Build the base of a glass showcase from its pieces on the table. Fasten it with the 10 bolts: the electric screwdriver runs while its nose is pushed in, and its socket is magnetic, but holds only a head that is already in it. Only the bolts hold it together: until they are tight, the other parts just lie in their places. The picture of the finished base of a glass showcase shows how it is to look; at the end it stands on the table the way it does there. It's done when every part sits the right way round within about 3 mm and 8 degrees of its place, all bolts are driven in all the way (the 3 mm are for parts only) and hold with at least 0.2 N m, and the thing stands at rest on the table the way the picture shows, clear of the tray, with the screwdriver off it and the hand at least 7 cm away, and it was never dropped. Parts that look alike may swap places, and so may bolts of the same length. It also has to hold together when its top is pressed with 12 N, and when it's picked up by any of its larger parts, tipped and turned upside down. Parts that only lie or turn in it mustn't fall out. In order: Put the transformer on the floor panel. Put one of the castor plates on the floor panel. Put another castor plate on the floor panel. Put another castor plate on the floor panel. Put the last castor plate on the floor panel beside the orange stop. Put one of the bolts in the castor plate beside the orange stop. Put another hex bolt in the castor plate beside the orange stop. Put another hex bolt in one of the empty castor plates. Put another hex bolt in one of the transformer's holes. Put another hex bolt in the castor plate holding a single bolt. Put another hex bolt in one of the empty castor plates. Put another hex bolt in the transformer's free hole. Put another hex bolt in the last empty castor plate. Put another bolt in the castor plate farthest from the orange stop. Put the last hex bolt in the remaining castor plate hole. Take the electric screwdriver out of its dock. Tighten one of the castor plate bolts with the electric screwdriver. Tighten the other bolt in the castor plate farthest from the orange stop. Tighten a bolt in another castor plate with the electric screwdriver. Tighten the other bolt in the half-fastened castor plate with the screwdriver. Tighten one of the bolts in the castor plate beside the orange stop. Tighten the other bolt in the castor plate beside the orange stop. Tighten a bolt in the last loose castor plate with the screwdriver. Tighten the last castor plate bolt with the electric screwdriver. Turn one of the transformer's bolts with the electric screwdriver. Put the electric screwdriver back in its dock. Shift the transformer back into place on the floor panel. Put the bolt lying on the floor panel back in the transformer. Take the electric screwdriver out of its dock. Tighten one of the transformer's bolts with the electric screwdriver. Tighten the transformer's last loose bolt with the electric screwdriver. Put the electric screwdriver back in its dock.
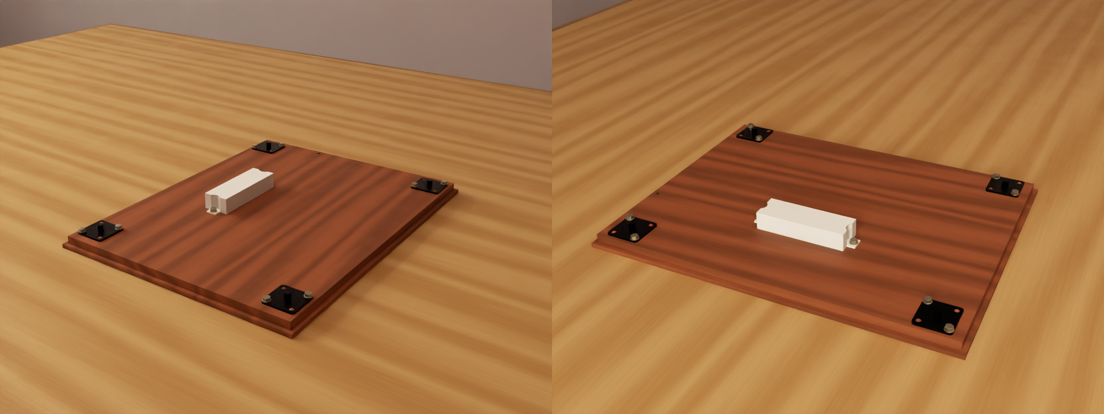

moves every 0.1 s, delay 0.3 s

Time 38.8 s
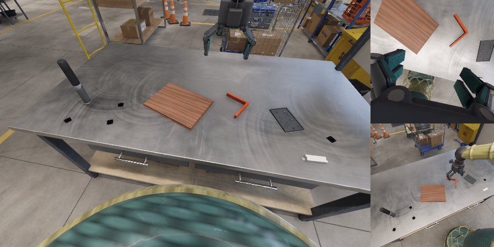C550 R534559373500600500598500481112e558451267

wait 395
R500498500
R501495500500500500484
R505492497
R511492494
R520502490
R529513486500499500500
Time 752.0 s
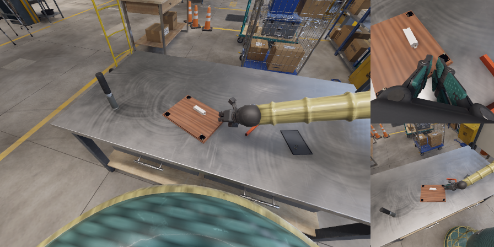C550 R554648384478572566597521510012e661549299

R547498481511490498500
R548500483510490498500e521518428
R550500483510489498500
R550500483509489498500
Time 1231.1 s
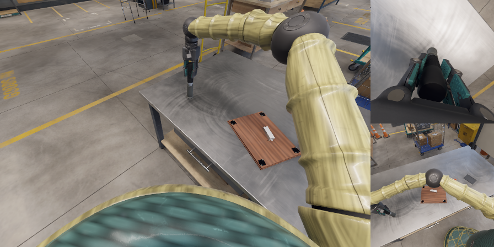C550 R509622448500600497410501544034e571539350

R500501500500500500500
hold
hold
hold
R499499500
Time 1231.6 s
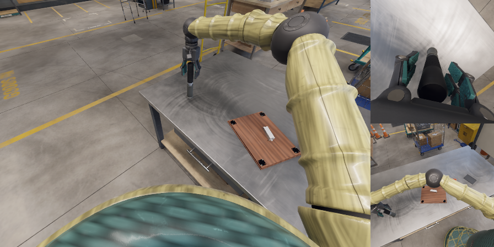C550 R509623448500600497410501544071e571539350

R499497500
R500492500
R500484499
R500476499
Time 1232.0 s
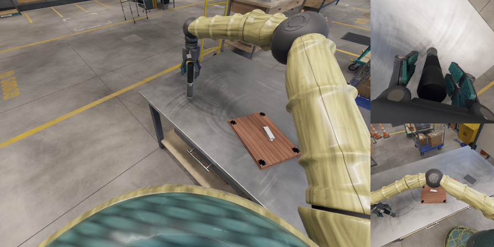C550 R509622448500600497410501544070e571539350

R499470499e500490496
R499467500
R500467501
R500468501
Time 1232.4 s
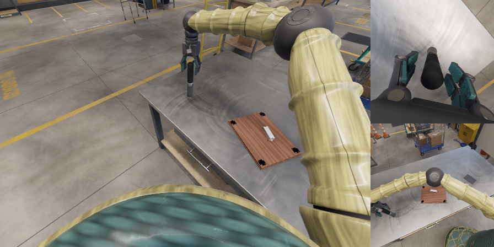C550 R509614448500600497410501544070e571536349

R499473500
R499481500
R500489500
R500495500
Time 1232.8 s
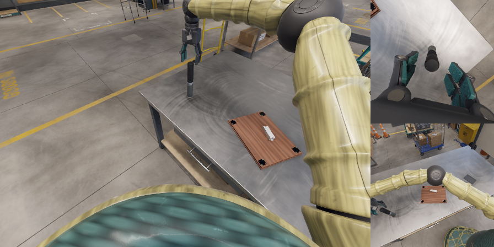C550 R509600448499600498410501544070e570530347

hold
hold
hold
hold
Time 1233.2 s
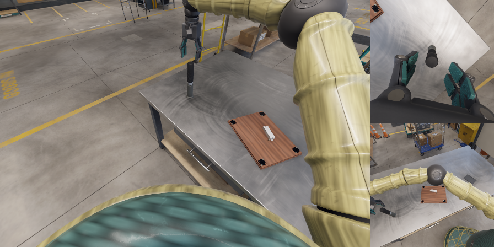C550 R508596449499600497410501544070e569527346

hold
R500500500
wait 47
R500498499
R500496499500501500476
R504492497500503500500
R509488493500506500500
R517491488500511500500e523487492
R524499482500517500500
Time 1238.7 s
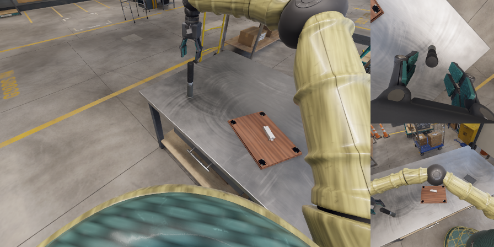C550 R509595448499600497410501544070e569527346

R532508478500522500500
R537512474500525500500
R539513470500527500500
R539514468500528500500e541483477
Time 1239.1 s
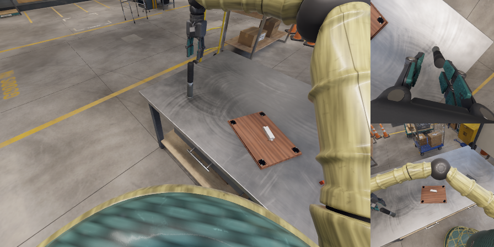C550 R515593444499600498419501558046e578522343

R539515469500528500500
R539515471499528500500
R540513471499528500500
R540513471499528500500
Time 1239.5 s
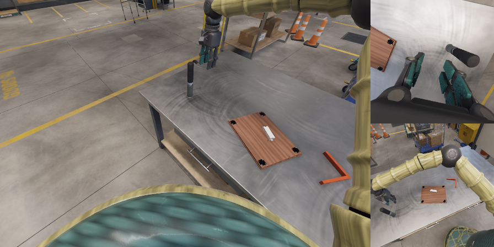C550 R532599431499600499448500585046e596513333

R540513470500528500500e527486475
R539514470500528500500
R538514470499528500500
R540515471499528499500e520488477
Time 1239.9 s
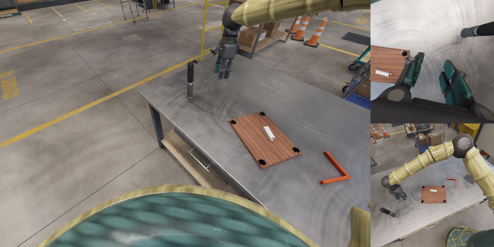C550 R549605418499600499488500599046e609505323

R540515471499527499500
R540515470499527500500
R540515468500528500500
R541515468500528499500e514489475
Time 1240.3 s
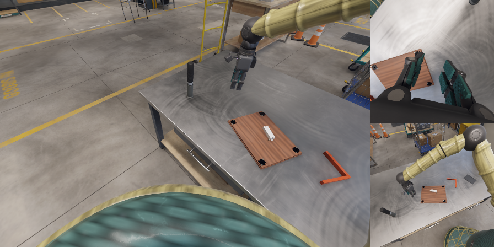C550 R566611405499600500530500595046e619499312

R540514469499528499500
R540515469499528499500
R540515469499527499500
R539516470499527500500e511494482
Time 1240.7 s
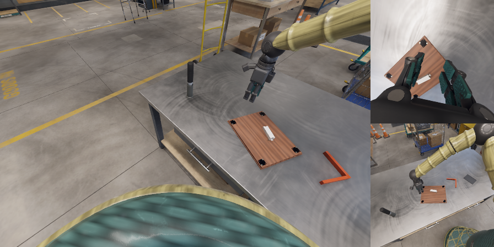C550 R584618392499600501567500575046e627494301

R535522474499525500500
R530530478499521499500
R521536483499515499500
R512538489500510499500e501512514
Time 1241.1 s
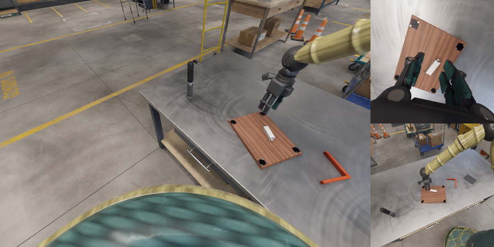C550 R602625379499600500591501541046e631490291

R506535494500505499500
R502530498500502500500
R499520500
R498510501
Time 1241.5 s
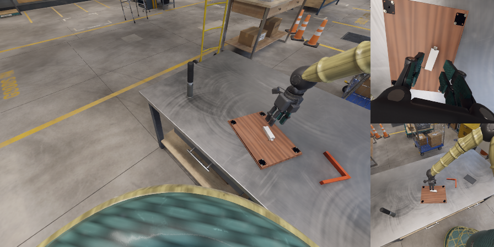C550 R612640371500600500599500517046e633493293

hold
R499500500
hold
hold
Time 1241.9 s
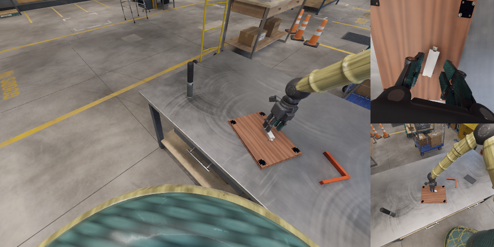C550 R612650371500600499599500515046e632498299

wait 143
R500500499
R499501497
R499505495
R499508495
R499511497
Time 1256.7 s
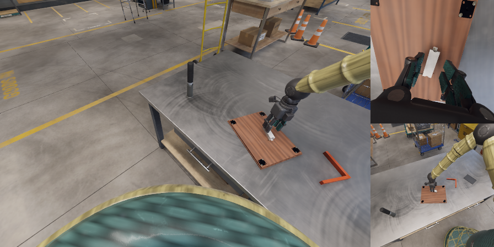C550 R612650370500600500599500515046e632497299

R499512498
R499512499
R499510500
R499506500
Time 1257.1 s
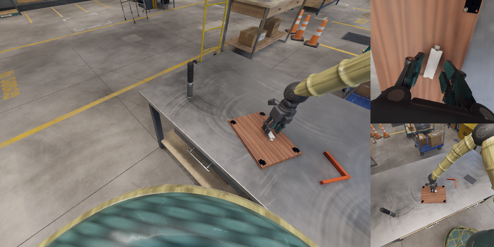C550 R612654369500600500599500515046e631498301

R500503500
hold
hold
R499500499500500500473
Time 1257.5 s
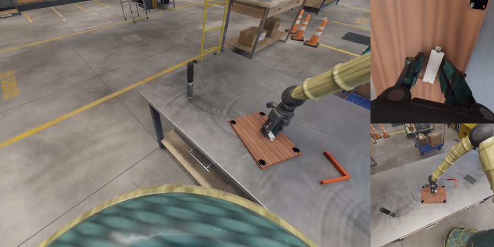C550 R611658369500600499599500515046e630500303

hold
hold
hold
hold
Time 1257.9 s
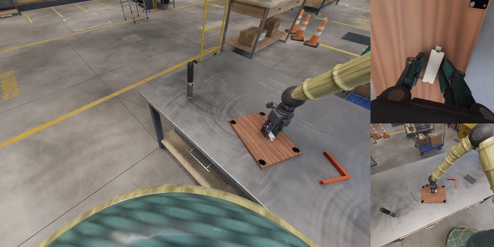C550 R611658369500600499599500515032e630501304

R500500500500500500494
hold
hold
hold
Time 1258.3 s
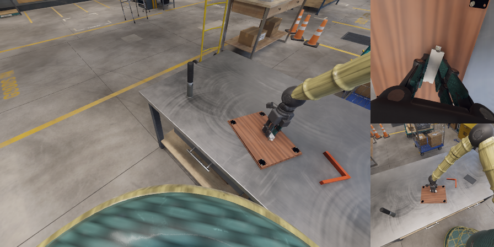C550 R611658369500600500599500515024e630501304

hold
hold
hold
hold
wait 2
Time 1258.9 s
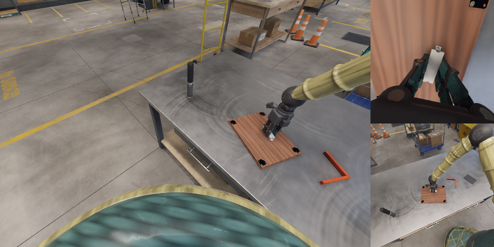C550 R611658369500600499599500515024e630501304

hold
hold
hold
hold
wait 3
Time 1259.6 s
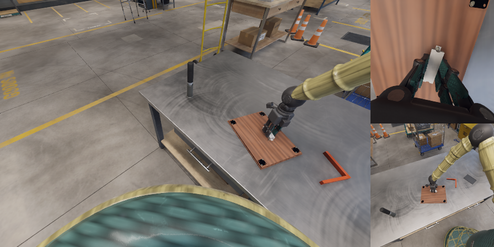C550 R611658369500600499599500515024e630501304

hold
hold
hold
hold
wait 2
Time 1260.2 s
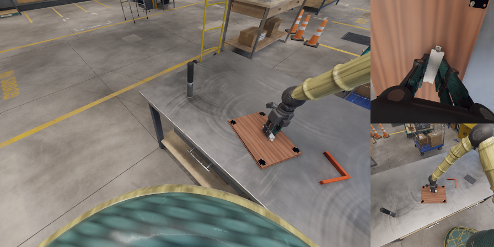C550 R611658369500600499599500515024e630501304

hold
hold
hold
hold
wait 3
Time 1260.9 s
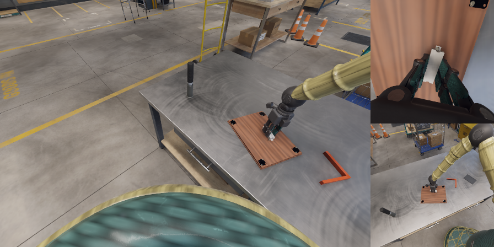C550 R611658369500600499599500515024e630501304

hold
hold
hold
hold
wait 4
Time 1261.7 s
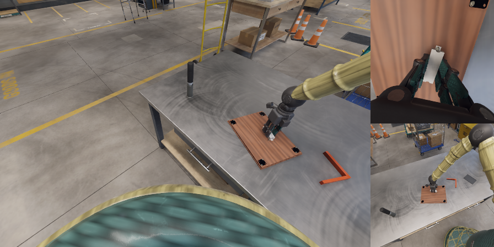C550 R611658369500600499599500515024e630501304

hold
hold
hold
hold
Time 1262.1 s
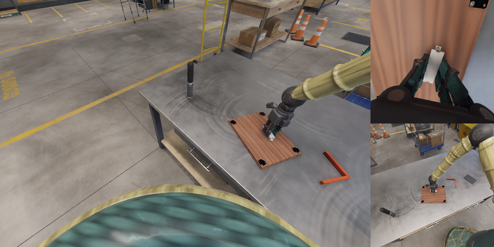C550 R611658369500600499599500515024e630501304

hold
hold
hold
hold
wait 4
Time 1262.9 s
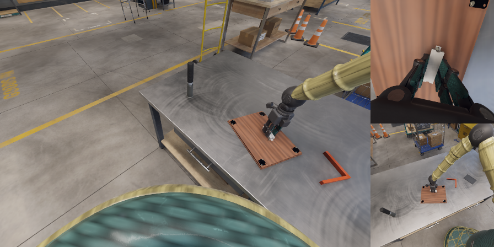C550 R612658369500600499599500515024e630501304

hold
hold
hold
hold
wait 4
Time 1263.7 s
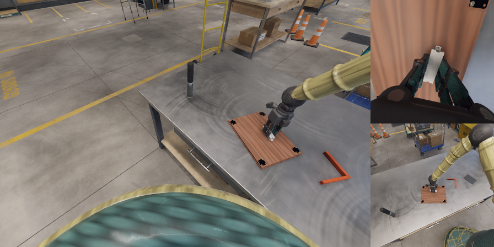C550 R612658369500600499599500515024e630501304

hold
hold
hold
hold
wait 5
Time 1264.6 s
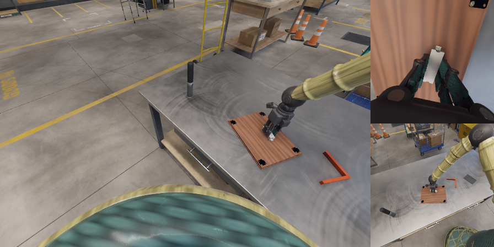C550 R612658369500600499599500515024e630501304

hold
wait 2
R499499500
hold
R500498500
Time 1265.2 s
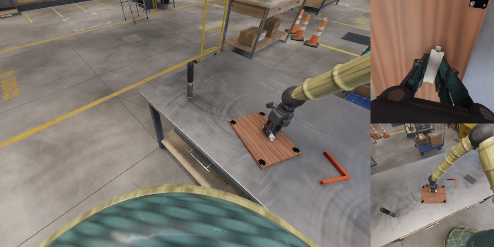C550 R612658369500600499599500515024e630501304

R500497500
R500497501
hold
R500499500500498500500
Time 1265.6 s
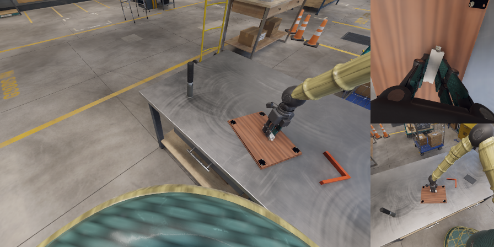C550 R612657369500600499599500515024e630500304

R501499500500496500500
R501499500500495500500
R502499501500495500500e506503497
R502499501500494500500
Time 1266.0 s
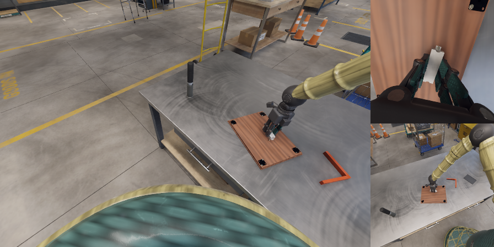C550 R612657369500600499598500517024e630500303

R501499501501494500500
R501500501501494500500
R501500501500494500500
R501500500500496500500
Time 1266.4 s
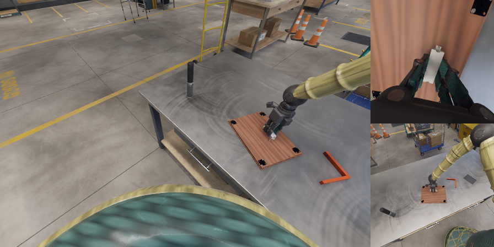C550 R612657369500600499597500526024e633501302

R501500500500498500500
hold
hold
hold
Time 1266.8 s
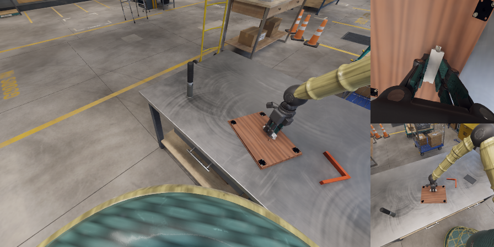C550 R613657369500600500595500532024e634502301

R500500500
R500501500
hold
R500501500
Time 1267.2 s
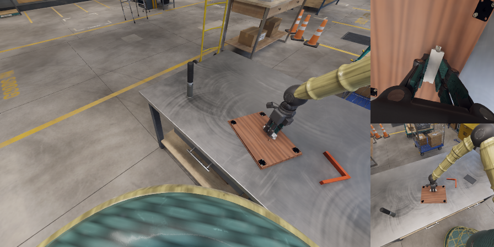C550 R613657369500600500594500533024e635502301

R499501500
R499501500
hold
R500501500500499500500
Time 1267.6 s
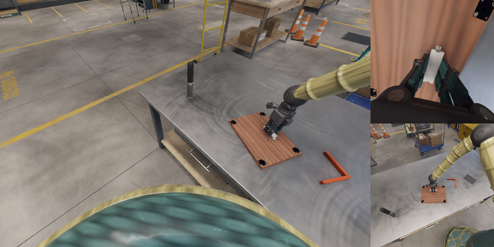C550 R613657369500600500594500533024e635503301

hold
hold
hold
hold
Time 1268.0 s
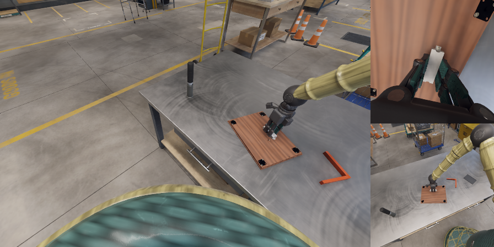C550 R613657370500600500594500534024e635503302

hold
hold
hold
hold
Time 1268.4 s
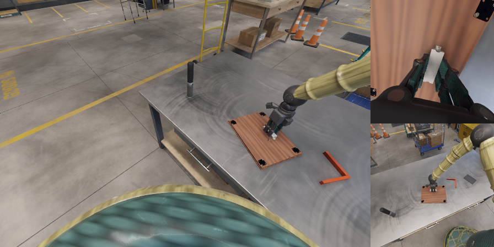C550 R613657370500600499594500534024e635503302

hold
hold
hold
hold
hold
